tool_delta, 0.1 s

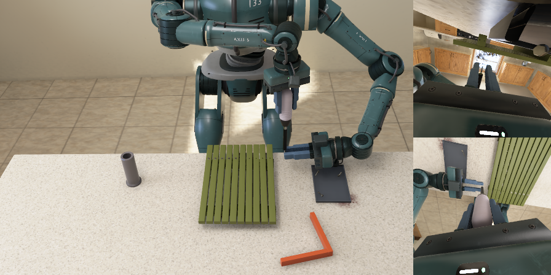R 151 751 1014, 1 100 0, -95 1 -30, 34. L 161 921 1015, -99 11 8, -8 0 -100, 15. Base. Camera 988, -5 64 77, 100 9 0

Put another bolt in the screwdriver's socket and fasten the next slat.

R500500499500500500467 L500500500500500500497
